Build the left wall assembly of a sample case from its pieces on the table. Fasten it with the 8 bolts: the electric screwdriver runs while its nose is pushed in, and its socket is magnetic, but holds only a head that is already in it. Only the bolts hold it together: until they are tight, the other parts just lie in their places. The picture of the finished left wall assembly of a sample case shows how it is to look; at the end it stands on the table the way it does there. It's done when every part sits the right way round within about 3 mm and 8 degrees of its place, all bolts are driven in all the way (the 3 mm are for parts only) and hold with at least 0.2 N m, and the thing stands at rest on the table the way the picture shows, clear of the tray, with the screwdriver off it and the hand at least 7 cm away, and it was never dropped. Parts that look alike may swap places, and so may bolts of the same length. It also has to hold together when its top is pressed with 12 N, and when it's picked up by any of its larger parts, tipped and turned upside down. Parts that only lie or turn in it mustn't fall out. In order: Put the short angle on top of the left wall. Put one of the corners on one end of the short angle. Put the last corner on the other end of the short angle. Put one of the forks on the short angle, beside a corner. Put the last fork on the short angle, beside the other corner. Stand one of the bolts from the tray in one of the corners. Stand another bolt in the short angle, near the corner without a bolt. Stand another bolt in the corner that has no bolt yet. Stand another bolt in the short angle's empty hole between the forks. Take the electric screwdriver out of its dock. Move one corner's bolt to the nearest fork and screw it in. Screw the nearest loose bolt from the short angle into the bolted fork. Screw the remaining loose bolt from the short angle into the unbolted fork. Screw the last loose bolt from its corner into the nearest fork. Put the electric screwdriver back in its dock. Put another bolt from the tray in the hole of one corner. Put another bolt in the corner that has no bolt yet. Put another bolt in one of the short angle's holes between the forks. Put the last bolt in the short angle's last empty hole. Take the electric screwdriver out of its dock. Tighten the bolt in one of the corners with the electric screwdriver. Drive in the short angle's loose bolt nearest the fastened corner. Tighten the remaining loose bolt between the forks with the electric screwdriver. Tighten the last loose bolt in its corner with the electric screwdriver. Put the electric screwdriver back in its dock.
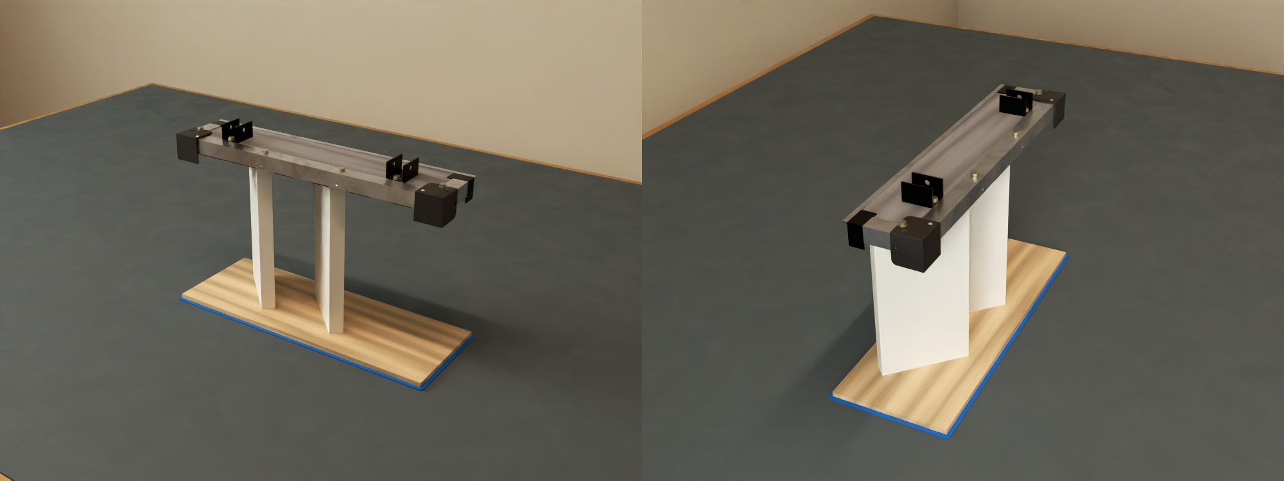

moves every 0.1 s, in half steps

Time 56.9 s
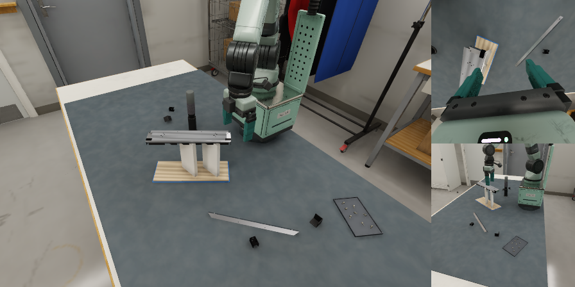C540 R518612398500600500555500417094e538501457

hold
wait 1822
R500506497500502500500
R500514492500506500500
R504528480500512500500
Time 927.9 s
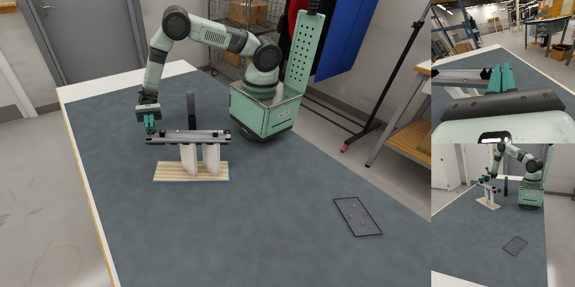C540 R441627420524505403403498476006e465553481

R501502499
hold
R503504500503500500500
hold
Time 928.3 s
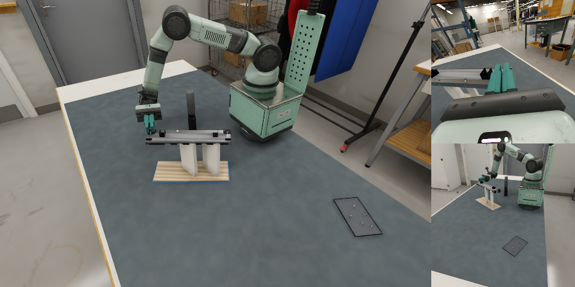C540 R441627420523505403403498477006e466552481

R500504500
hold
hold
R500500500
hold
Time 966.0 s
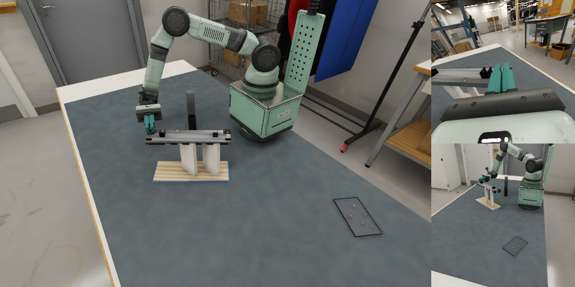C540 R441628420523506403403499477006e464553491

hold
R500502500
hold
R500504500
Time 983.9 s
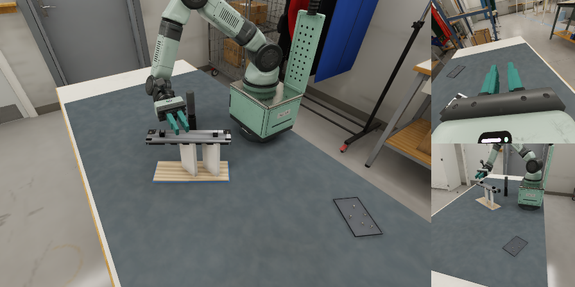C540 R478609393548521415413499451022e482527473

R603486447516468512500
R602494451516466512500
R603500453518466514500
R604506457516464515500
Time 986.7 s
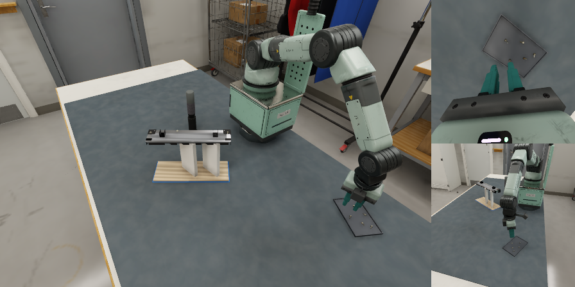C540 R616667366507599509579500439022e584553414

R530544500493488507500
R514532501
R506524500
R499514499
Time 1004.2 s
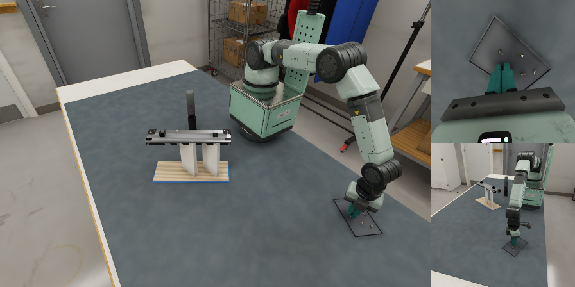C540 R620678366504600506582500443006e589562413

hold
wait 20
R500494500
R499484501
R490470504500504497500
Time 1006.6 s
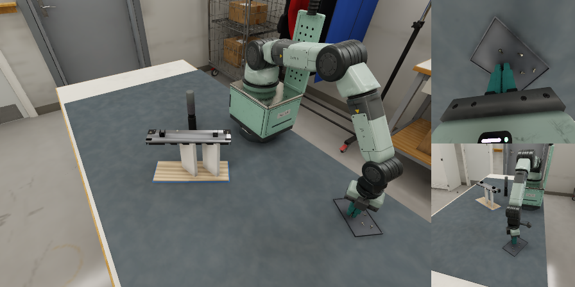C540 R619676366504600506582500443006e589561413

R473458508503510494500
R448450517506518489500
R426446526509526483500
R411446532511530479500
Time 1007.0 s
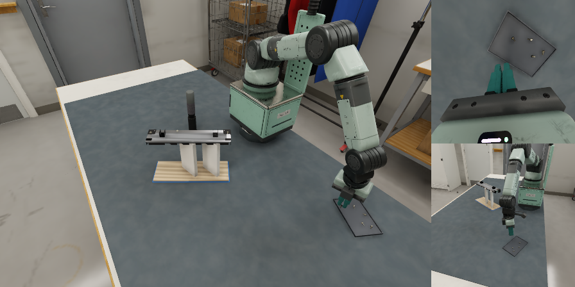C540 R608666370514599509573496431006e578549413

R409448536511532477500
R409448539510534475500
R410446541508534476500
R414448542508532476500
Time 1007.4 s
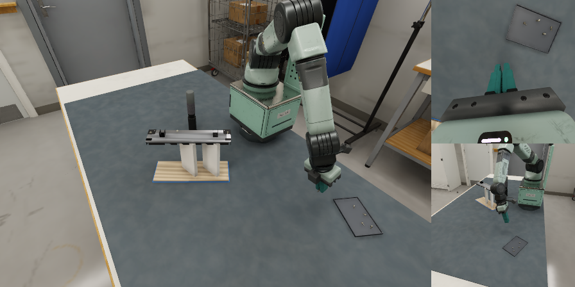C540 R589655378533594509553490416006e553535416

R414448545508534476500
R417450548508534474500
R415452552508534474500
R415452555507536472500
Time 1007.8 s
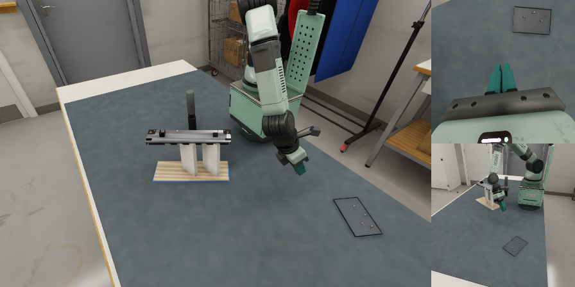C540 R571645388551586503528487405006e528527426

R421450555504536472500
R423450556503536470500
R423450556503538470500
R421448558503540468500
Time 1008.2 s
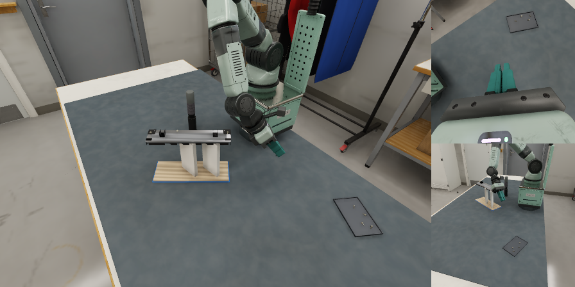C540 R555634399566574489499486401006e505522444

R419448560502540466500
R418448558500540465500
R414450554498542464500
R410456546496542463500
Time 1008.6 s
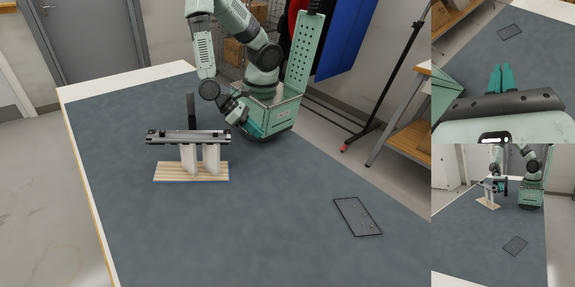C540 R538623411576556467466490406006e490520468

R400460539492544461500
R396470531491542463500
R390480527490538466500e454540587
R387488524490532471500
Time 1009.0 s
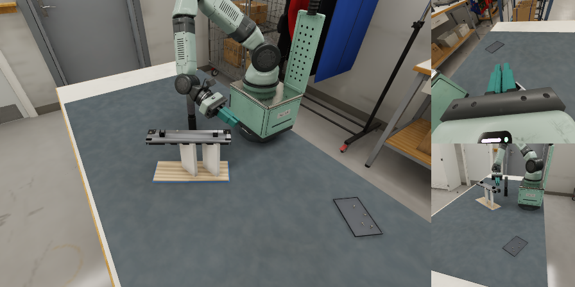C540 R516617417574533442439497420006e481525488

R384494524491528475500
R393502524493522480500
R394512528494516484500
R417524524495510491500
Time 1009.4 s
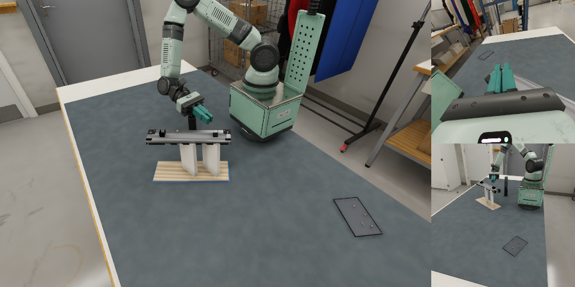C540 R494618422569521431429502430006e474534498

R447534516497506494500
R473534508
R490528504500502500500
R499520501
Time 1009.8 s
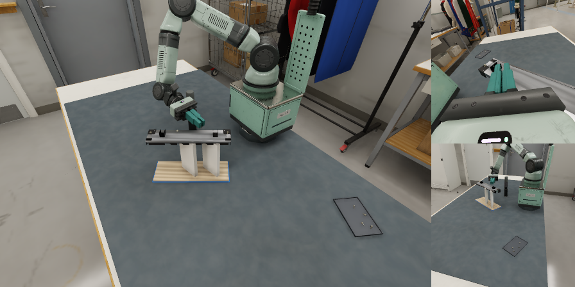C540 R489625424568519429427502432006e470542500

R500514500
R500508500
hold
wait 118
R500502503
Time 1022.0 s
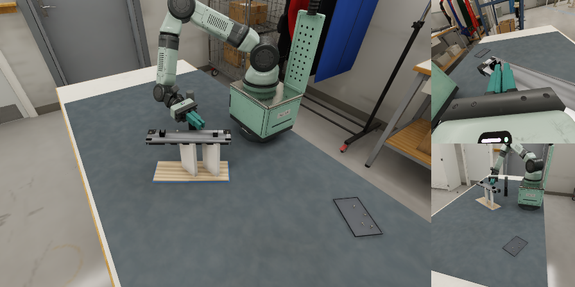C540 R489626424567519429427502432006e469543500

R500504503
R499506501
R499506499
R500504500
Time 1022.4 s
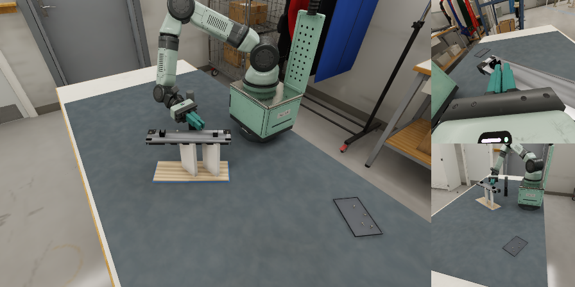C540 R489627424567519429427502432006e469544500

R500504500
hold
R500502500
R499502501
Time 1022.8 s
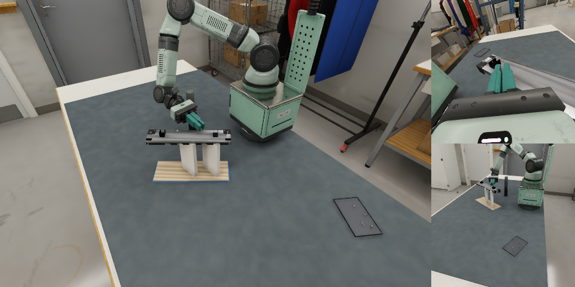C540 R489628424567519429427502432006e468545500

R500502500
R500502500
R501502499
hold
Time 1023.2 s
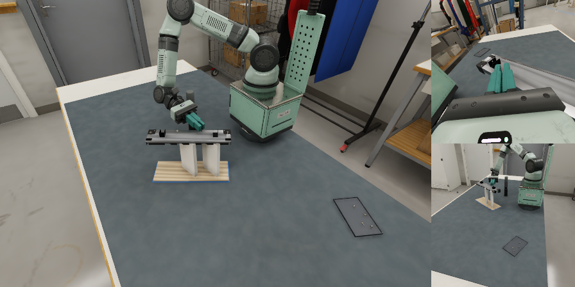C540 R489628424567519429427502432006e468545500

R501500499
R503500500
R501500501
hold
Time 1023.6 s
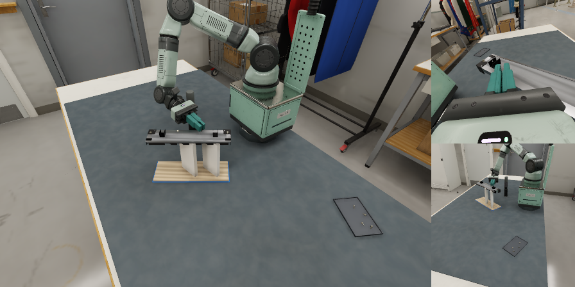C540 R489628424567519429427502432006e468545500

R499500501
hold
R500502500
R500504500
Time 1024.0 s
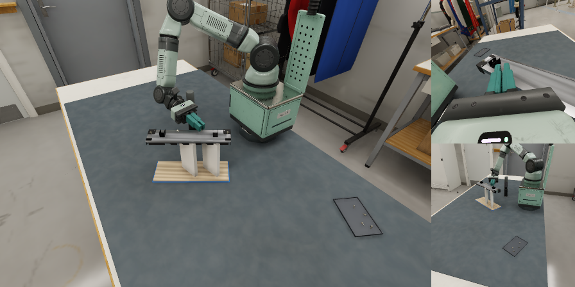C540 R489628424567519429427502432006e468545500

R500504500
R500504500
R500504500
hold
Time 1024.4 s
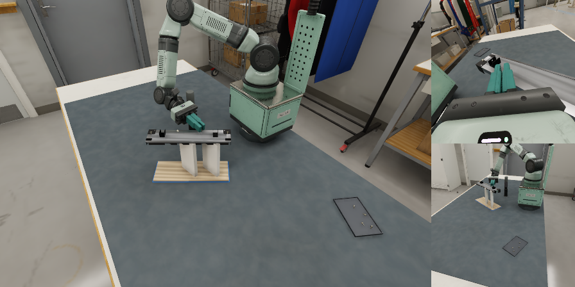C540 R489629424568519429427502431006e468546500

R500504500
hold
R500506500
R500500500
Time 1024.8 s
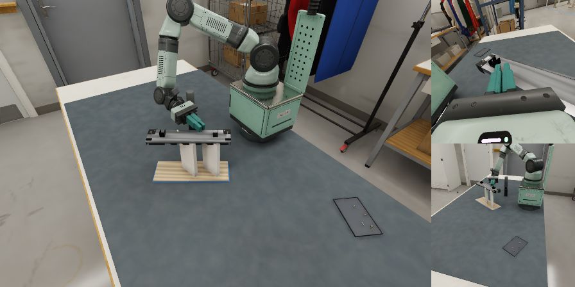C540 R489629424568519429427502431006e468546500

hold
hold
hold
hold
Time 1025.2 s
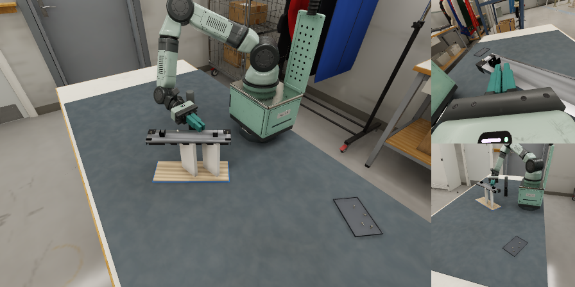C540 R489629424567519429427502432006e468546500

hold
hold
hold
hold
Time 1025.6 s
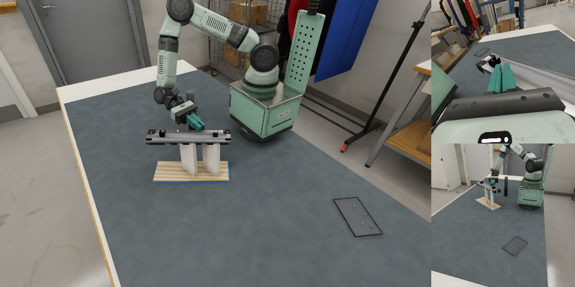C540 R489629424567519429427502432006e468546500

hold
hold
hold
hold
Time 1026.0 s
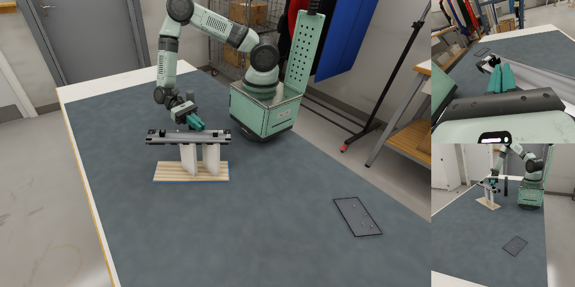C540 R489629424567519429427502432006e468546500

hold
hold
hold
hold
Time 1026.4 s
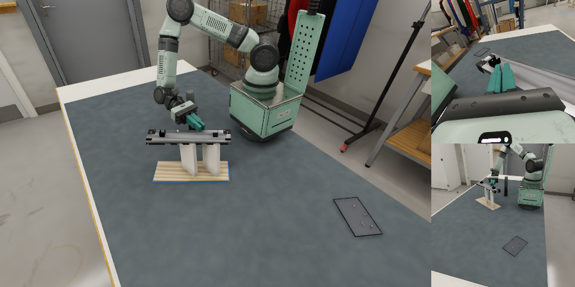C540 R489629424567519429427502432006e468546500

hold
hold
hold
hold
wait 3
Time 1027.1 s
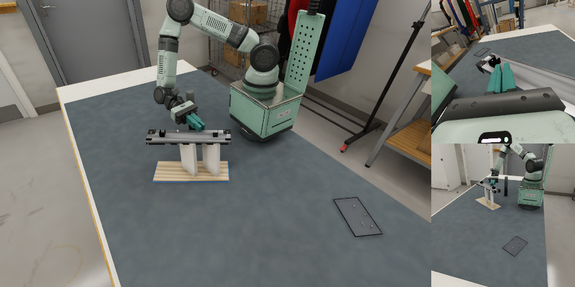C540 R489629424567519429427502432006e468546500

hold
hold
hold
hold
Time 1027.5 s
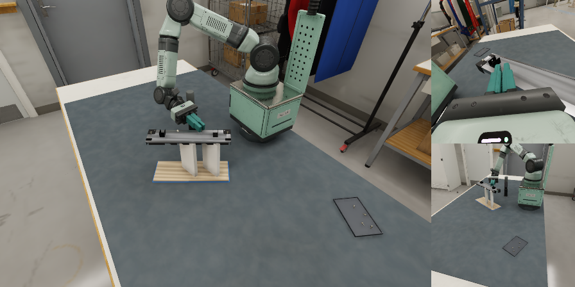C540 R489629424567519429427502432006e468546500

hold
hold
hold
hold
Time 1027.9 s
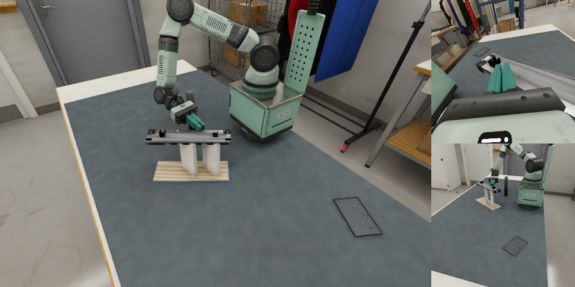C540 R489629424567519429427502432006e468546500

hold
hold
hold
hold
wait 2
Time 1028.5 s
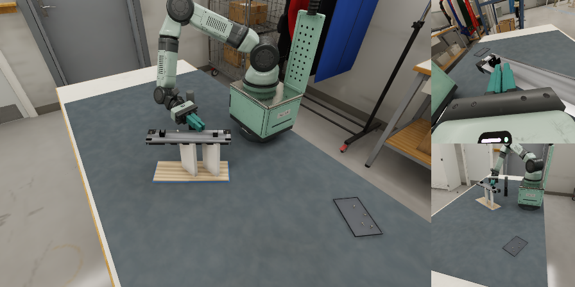C540 R489629424567519429427502432006e468546500

hold
hold
hold
hold
hold
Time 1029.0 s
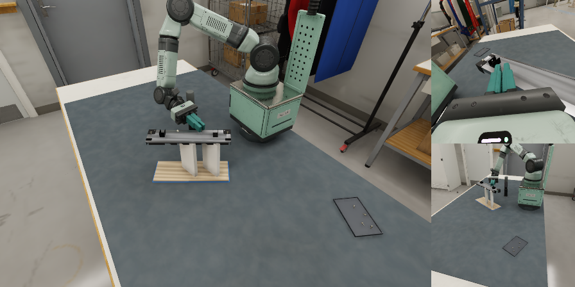C540 R489629424567519429427502432006e468546500

hold
hold
hold
hold
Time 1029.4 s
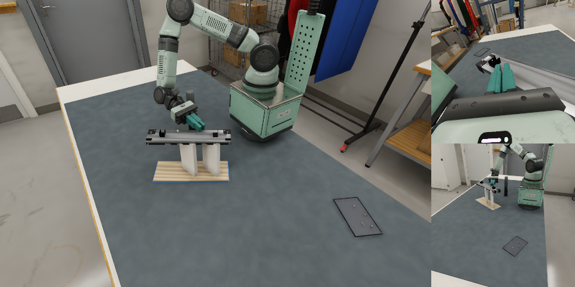C540 R489629424567519429427502432006e468546500

hold
hold
hold
hold
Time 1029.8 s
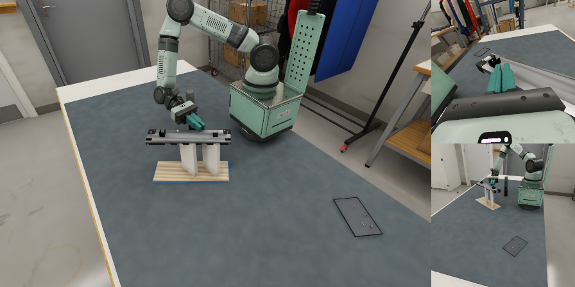C540 R489629424567519429427502432006e468546500

hold
hold
hold
hold
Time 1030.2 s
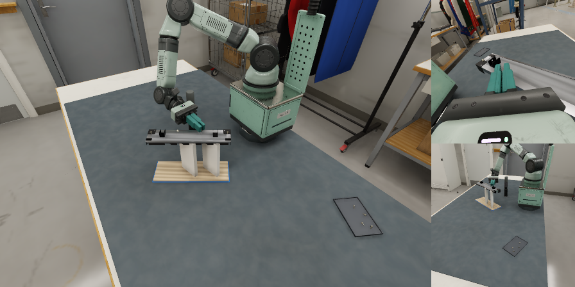C540 R489629424567519429427502432006e468546500

hold
hold
hold
hold
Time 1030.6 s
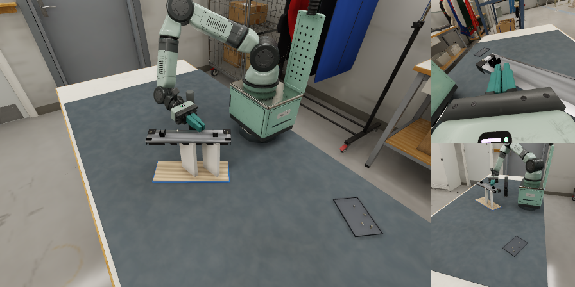C540 R489629424567519429427502432006e468546500

hold
hold
hold
hold
